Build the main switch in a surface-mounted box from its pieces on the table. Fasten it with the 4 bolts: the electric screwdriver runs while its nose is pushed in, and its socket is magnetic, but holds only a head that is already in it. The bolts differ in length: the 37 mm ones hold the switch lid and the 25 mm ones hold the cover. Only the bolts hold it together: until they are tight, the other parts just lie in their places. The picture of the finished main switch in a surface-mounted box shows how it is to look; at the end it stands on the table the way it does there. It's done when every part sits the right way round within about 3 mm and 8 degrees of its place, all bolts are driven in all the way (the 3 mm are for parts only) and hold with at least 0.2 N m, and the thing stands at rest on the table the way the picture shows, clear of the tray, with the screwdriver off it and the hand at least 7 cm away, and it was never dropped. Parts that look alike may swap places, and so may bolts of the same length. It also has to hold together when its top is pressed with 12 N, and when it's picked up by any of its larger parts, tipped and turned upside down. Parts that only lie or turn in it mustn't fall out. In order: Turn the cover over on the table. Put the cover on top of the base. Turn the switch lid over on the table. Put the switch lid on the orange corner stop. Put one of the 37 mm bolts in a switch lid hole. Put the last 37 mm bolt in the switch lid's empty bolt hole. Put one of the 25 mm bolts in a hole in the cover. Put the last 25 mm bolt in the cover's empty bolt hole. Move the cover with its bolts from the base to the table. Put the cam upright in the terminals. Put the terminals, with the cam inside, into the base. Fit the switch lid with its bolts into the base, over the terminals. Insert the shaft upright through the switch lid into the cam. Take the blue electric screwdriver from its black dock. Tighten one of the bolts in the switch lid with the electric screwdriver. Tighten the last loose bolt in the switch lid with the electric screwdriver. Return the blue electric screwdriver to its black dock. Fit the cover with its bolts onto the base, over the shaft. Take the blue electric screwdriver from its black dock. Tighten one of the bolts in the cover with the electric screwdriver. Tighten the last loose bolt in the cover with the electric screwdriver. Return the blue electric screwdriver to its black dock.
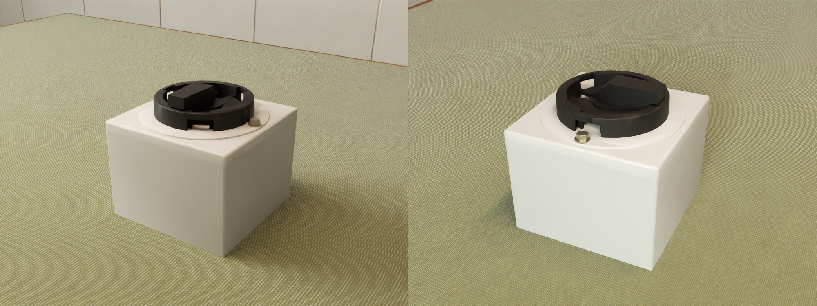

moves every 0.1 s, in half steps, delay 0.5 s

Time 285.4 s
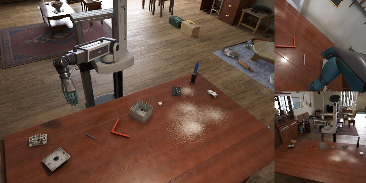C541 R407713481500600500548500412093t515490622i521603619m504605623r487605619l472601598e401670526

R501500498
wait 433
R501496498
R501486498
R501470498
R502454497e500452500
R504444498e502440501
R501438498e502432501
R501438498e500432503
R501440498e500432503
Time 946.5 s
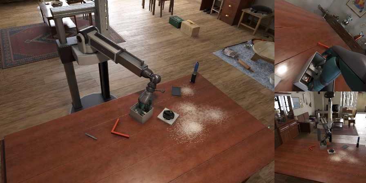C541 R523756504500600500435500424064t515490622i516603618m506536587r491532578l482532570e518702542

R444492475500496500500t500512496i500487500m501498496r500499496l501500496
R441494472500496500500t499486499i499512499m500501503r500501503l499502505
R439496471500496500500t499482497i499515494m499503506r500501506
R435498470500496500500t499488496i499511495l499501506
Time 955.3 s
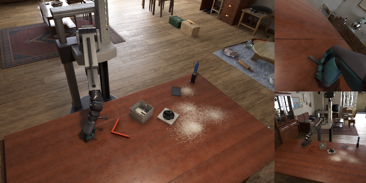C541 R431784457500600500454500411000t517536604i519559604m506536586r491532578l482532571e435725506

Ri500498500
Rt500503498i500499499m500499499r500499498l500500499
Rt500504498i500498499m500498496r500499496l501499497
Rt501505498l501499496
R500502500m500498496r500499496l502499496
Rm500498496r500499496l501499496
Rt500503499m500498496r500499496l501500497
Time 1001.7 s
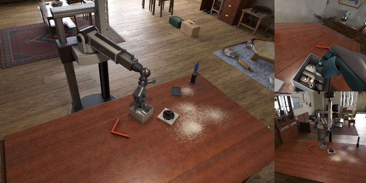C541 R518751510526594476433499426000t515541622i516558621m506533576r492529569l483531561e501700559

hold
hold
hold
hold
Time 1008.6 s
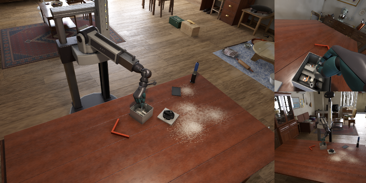C541 R518753510523595478429501429000t515543621i517558621m506533576r492530568l483531561e503702557

R500506497
R498508499
R498510499
R498510496
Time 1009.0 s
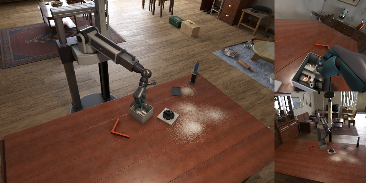C541 R518754510523595478429501429000t515543621i516557621m506533576r492530568l483531561e503702557

R498508496
R498506499
R498506499t502506498
R498504499
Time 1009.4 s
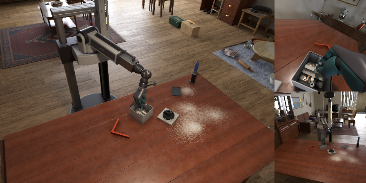C541 R518756510523595478429501429000t515543621i517557621m506533576r492530568l483531561e503704557

hold
Rt501505498
hold
hold
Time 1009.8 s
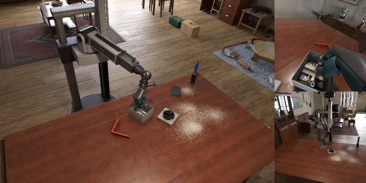C541 R518757510523595478429501429000t515543621i517557621m506533576r492530568l484531562e503705557

hold
hold
hold
hold
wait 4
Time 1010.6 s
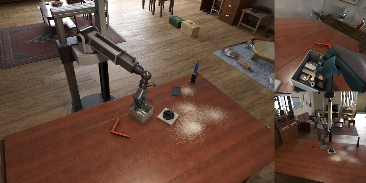C541 R518757510523595478429501429000t516543621i517557621m506533576r492530568l484531562e503705557

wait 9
Ri501495499
hold
hold
hold
Ri500496499
hold
hold
hold
hold
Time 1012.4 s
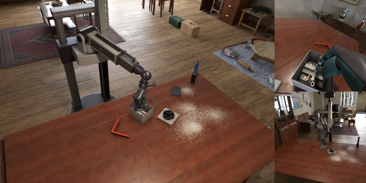C541 R518757510523595478429501429000t516543621i517556621m506533576r492530568l484531562e503705557

hold
hold
hold
hold
hold
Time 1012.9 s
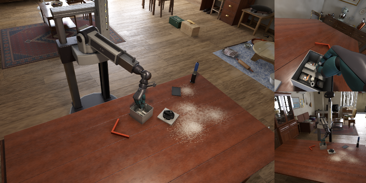C541 R518757510523595478429501429000t516543621i517556621m506533576r492530568l484531562e503705557

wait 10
Rt500505498
Rt500504499i500497499
Rt500501500i500499500
Rt500499500i500501500
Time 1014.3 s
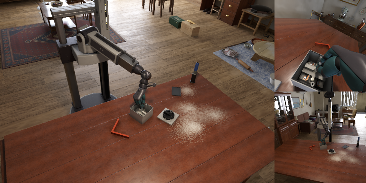C541 R518757510523595478429501429000t516543621i517556621m506533576r492530568l484531562e503705557

hold
Rt500499500
Rt501499500i500501500
Rt500496500i499503501
Rt500492500i499506501m500501504r500500503l500500502
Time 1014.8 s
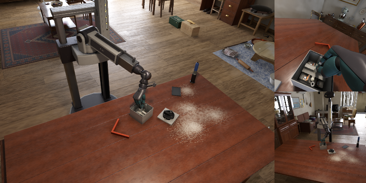C541 R518757510523595478429501429000t515542622i516558621m506533576r492530568l484531562e503705557

Rt500488500i499509501m500502507r500500505l499501506
Rt500488500i499508501m500503508r500500506
Rm500502506r499502507l499501506
Rm500502504l499501504
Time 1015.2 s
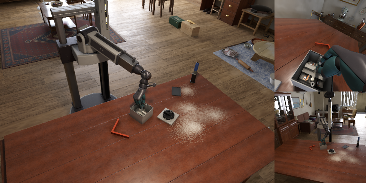C541 R518757510523595478429501429000t515540621i516560622m506533576r492530568l484531562e503705557

Rr499501504
Rm500501502
Rm500500501r500500501l500500501
hold
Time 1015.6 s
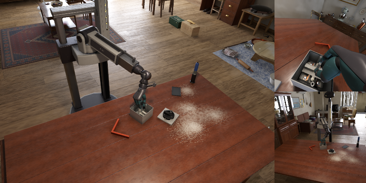C541 R518757510523595478429501429009t515527621i515568623m506536584r492530575l482532568e503705557

hold
hold
hold
hold
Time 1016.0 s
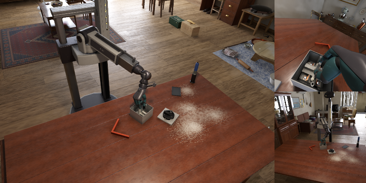C541 R518757510523595478429501429011t515527621i515569623m506536587r491531578l482532570e503705557

hold
R500498497
R500490497
R498480499
R498466499
R500458497
R500464497
R498476499
R500488497
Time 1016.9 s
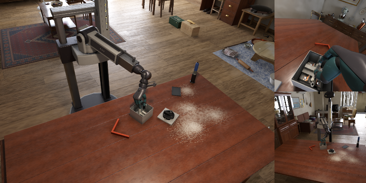C541 R518755510523595478429501429011t515526621i515569623m506536587r491531578l482532571e503703557

R500496497
hold
hold
hold
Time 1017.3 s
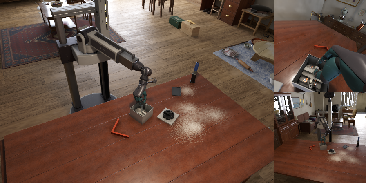C541 R518748510523595478429501429011t515526621i515569623m506536587r491531578l482532571e503697557

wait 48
R498498499
R498492499
R500484497
R500474497
R500468497
R497472498
R498482496
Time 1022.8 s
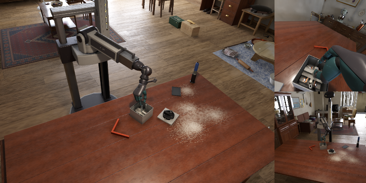C541 R518747510523595478429501429011t515526621i515569623m506536587r491531578l482532571e503696557

R500492497
hold
R498500499
hold
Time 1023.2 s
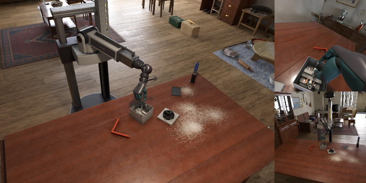C541 R518742510523595478429501429011t515526621i515569623m506536587r491531578l482532571e503692557

hold
hold
B499503500
B498507500
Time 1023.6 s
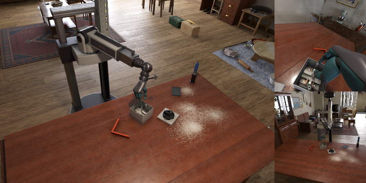C541 R518740510523595478429501429011t515526621i515569623m506536587r491531578l482532571e503691557

B498513500
B497519500
B495525500
B493531500
B492537500
B492541500
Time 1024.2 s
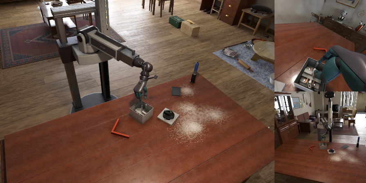C541 R520740512523595478429501429011t515526621i515569623m506536587r491531578l482532571e505691559

B491545500
B490549500
B489553500
B489556500
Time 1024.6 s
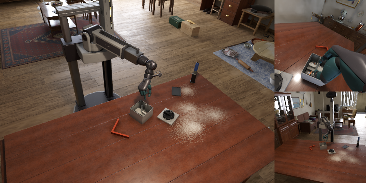C541 R529740520523595478429501429011t515526621i515569623m506536587r491531578l482532571e515691567

B488557501
B488559501
B488561500
B488561500
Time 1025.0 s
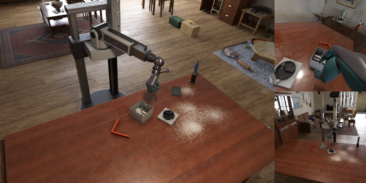C541 R545740533523595478429501429011t515526621i515569623m506536587r491531578l482532571e531691581

B487560500
B487560500
B488558500
B489557500
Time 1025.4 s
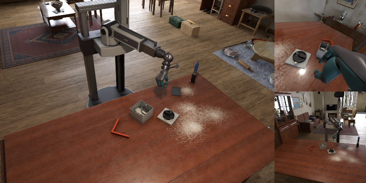C541 R568740552523595478430501429011t515526621i515569623m506536587r491531578l482532571e550691597

B489553500
B490550500
B490547500
R500500497 B491543500
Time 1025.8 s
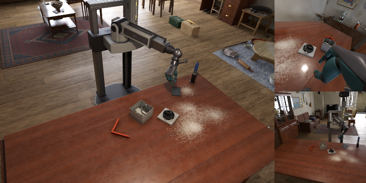C541 R584740566523595478430501429011t515526621i515569623m506536587r491531578l482532571e569691614

B492538500
B494533500
B495527500
B495522500
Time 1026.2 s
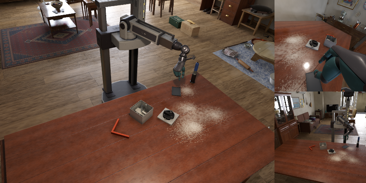C541 R601740580523595478430501429011t515526621i515569623m506536587r491531578l482532571e586691628

B496516500
B498511500
hold
hold
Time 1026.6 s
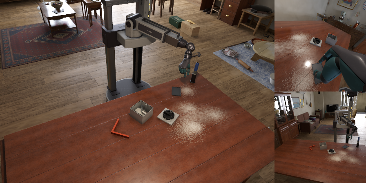C541 R612740590523595478430501429011t515526621i515569623m506536587r491531578l482532571e597691637

hold
hold
hold
hold
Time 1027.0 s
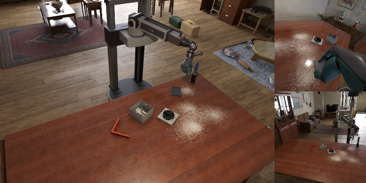C541 R616740593523595478430501429011t515526621i515569623m506536587r491531578l482532571e601691640

hold
hold
hold
hold
